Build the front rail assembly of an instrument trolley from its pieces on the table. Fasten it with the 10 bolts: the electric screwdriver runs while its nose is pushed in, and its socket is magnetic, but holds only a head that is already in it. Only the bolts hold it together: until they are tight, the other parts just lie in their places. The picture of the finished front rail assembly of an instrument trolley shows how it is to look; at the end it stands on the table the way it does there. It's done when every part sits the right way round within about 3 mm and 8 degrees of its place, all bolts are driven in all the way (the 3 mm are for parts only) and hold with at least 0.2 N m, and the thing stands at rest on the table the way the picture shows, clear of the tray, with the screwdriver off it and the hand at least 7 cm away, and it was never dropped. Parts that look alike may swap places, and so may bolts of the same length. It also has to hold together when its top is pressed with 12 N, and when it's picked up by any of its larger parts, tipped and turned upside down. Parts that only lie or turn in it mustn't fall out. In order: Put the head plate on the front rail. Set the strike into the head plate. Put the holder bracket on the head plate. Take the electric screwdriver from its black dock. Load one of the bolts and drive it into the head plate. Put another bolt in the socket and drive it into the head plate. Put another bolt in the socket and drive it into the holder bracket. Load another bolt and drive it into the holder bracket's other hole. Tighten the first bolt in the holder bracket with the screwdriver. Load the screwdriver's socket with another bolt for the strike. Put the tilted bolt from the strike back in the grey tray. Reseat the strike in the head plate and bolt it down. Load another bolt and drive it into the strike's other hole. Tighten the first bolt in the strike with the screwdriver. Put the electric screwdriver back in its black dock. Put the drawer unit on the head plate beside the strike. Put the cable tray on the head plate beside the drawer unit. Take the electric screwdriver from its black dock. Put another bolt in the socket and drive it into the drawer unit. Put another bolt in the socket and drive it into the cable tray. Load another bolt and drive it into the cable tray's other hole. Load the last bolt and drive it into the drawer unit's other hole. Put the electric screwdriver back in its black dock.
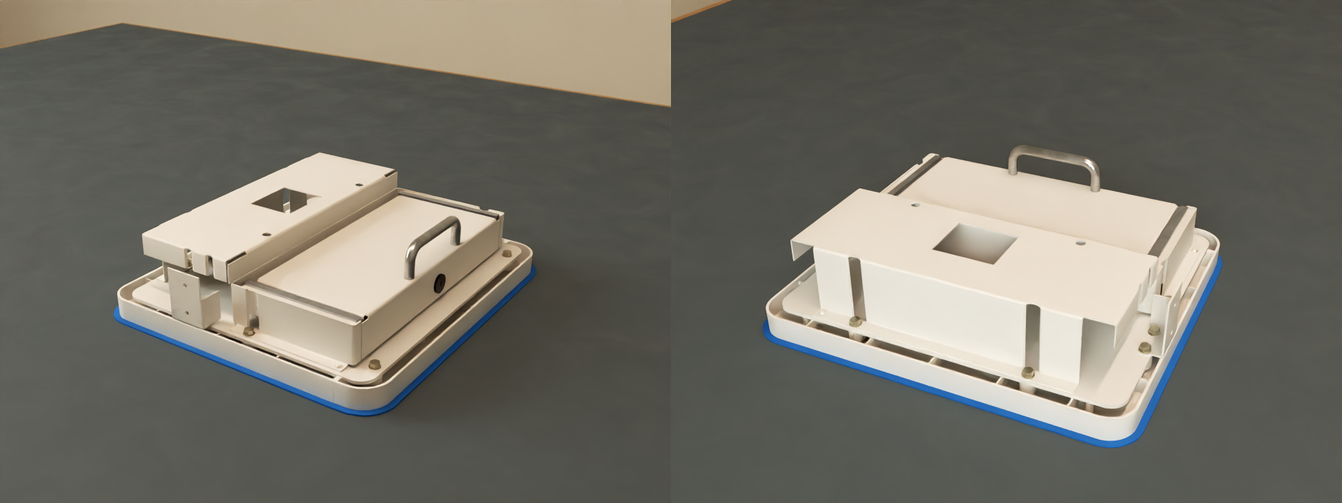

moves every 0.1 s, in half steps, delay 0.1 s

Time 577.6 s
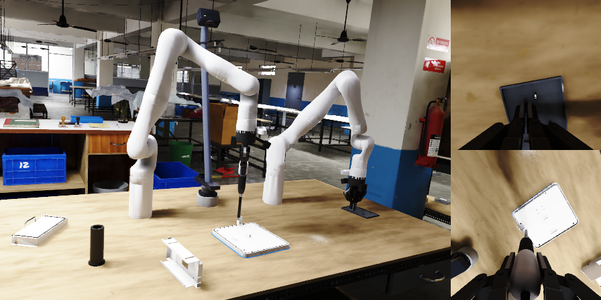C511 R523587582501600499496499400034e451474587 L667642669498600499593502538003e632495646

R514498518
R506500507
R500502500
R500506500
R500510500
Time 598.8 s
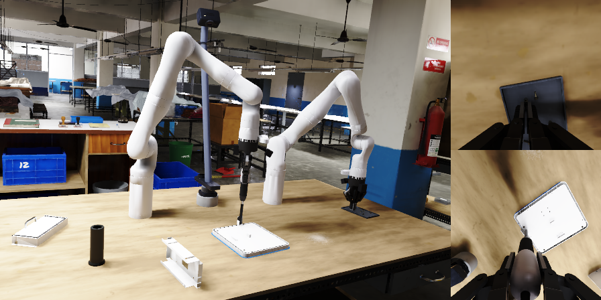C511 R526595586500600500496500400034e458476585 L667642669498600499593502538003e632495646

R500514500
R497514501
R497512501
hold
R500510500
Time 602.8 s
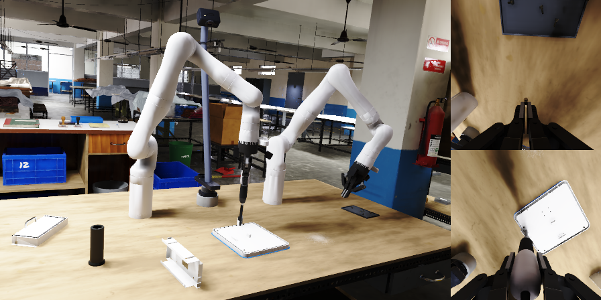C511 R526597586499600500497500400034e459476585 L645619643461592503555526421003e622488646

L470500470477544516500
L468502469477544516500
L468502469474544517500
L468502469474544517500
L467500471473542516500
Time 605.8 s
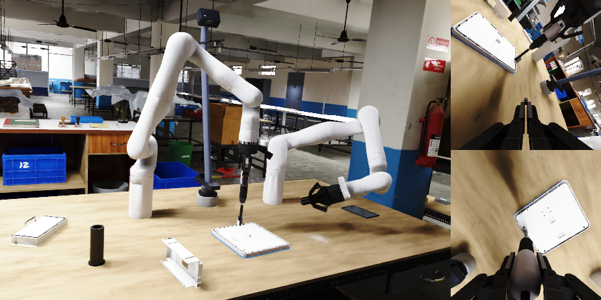C511 R526597586499600500496500400034e459476585 L590619607406535504474423558003e665534654

L461500488452512517500
L460500490452510517500
L460500490452510517500
L462500491452508517500
L460500490450506516500
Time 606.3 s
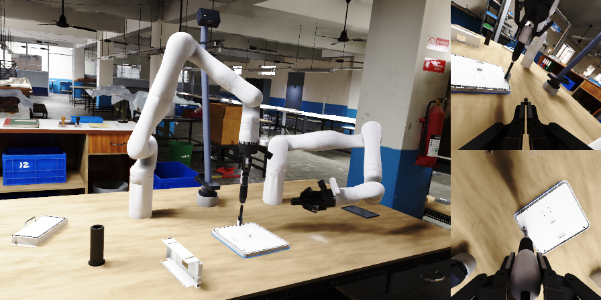C511 R526597586499600500496500400034e459476585 L578619603402519503494458591003e671552657

L462500491450506516500
L466498493456504514500
L474500494466502510500
L487498498484502506500
L498500499496500503500
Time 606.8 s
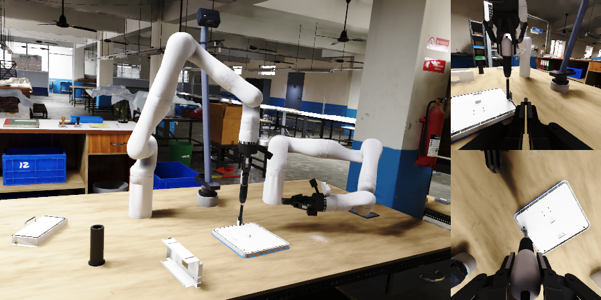C511 R526597586499600500496500400034e459476585 L569619601400506502502499600003e674571659

hold
L500500500500500500500
L500500500
hold
hold
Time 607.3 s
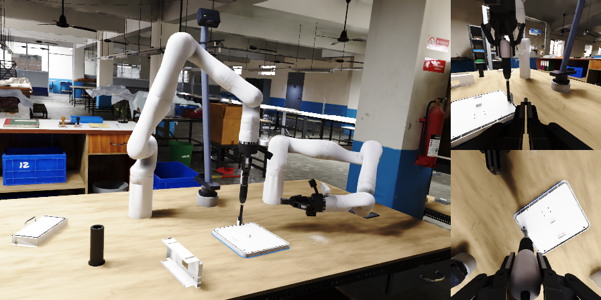C511 R526597586499600500496500400034e459476585 L569619600400505502502500600003e674572659

hold
hold
hold
hold
hold
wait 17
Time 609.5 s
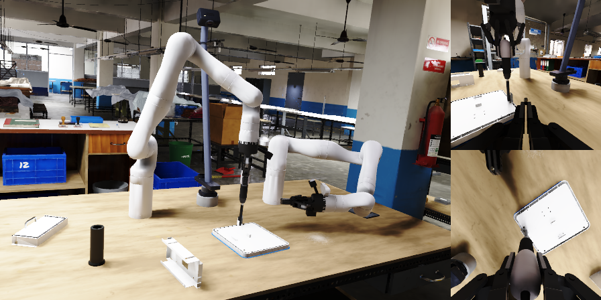C511 R526597586499600500496500400034e459476585 L569619600400505502502500600003e674572659

hold
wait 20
R497510501
R497498501
R497482501
R500472500
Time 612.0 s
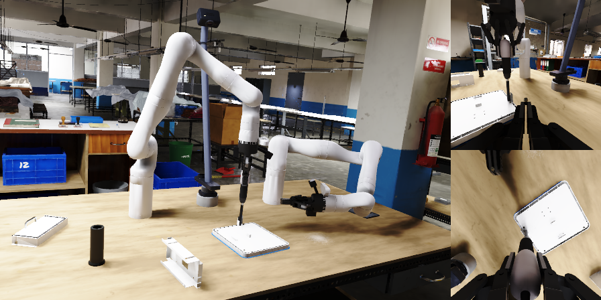C511 R526597586499600500496500400034e459476585 L569619600400505502502500600003e674572659

R500462500
R501460498
R500464500
R517474497
R529492494500500500500
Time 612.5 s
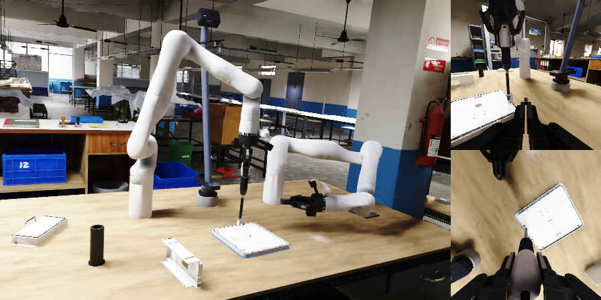C511 R526588586500600500496500400034e455475587 L569619600400505502502500600003e674572659

R529512494
R517524497
R506518501
R502506501499500497500
hold
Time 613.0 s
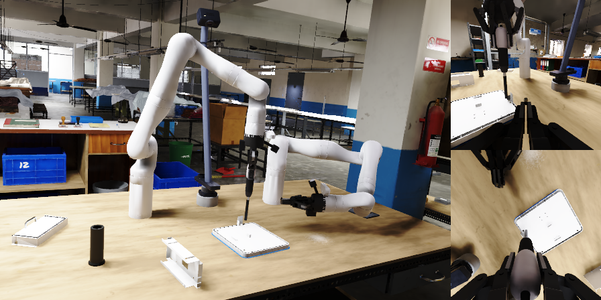C511 R531590585499600500496500400034e460477585 L569619600400505502502500600003e674572659

hold
hold
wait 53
R498498504
R490498515
R485498522
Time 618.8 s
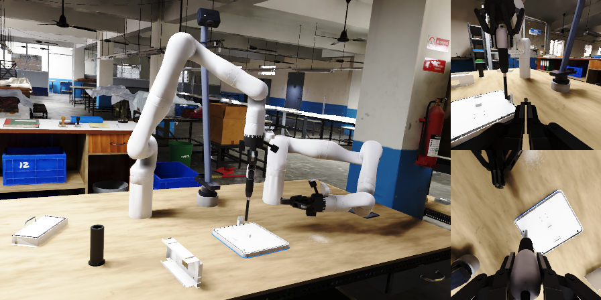C511 R531590585500600499496499400034e460476585 L569619600400505502502500600003e674572659

R490498515
R496500505
R500504500
R500510500
R500510500
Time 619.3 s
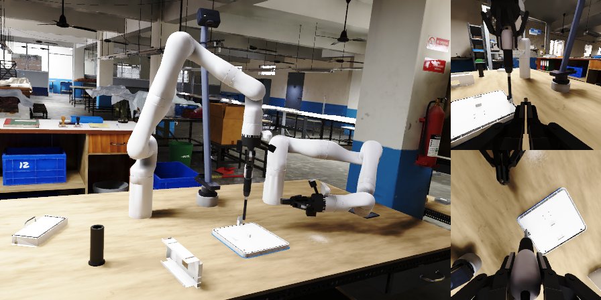C511 R529591588501600499496499400034e458476586 L569619600400505502502500600003e674572659

R498508499
hold
hold
hold
hold
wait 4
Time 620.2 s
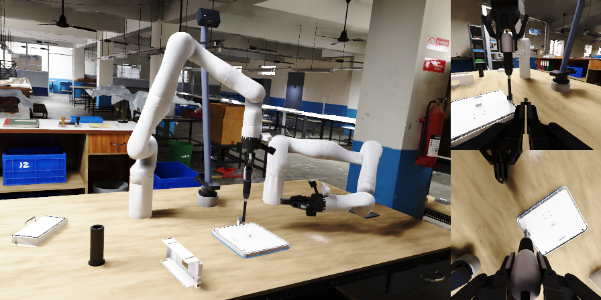C511 R529593588501600499496499400034e459476586 L569619600400505502502500600003e674572659

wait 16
R502500501
R502504501
R502510501
R500514500
R500514500
R500512500
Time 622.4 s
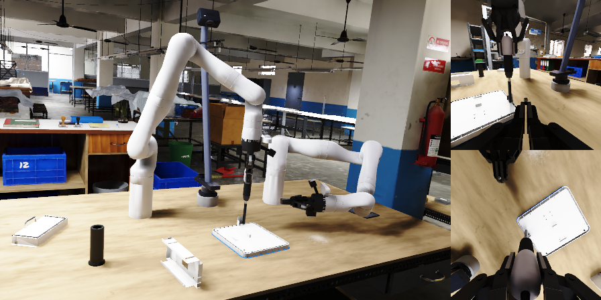C511 R529595588500600499496499400034e460476586 L569619600400505502502500600003e674572659

R500514500
hold
hold
R501510503
R500510500
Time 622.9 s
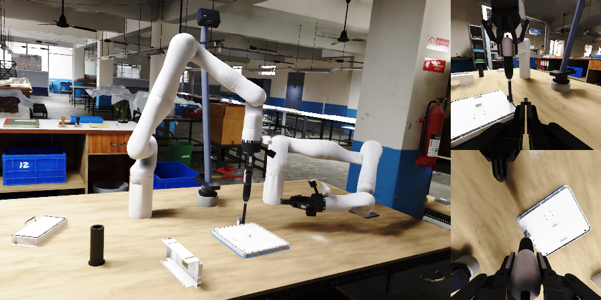C511 R530596588500600499496499400034e461477585 L569619600400505502502500600003e674572659

hold
R500508500
hold
hold
R500510500
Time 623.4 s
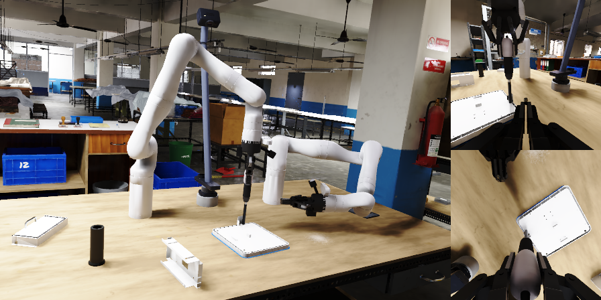C511 R530596588500600499496499400034e461477585 L569619600400505502502500600003e674572659

R497512501
hold
R500510500
hold
hold
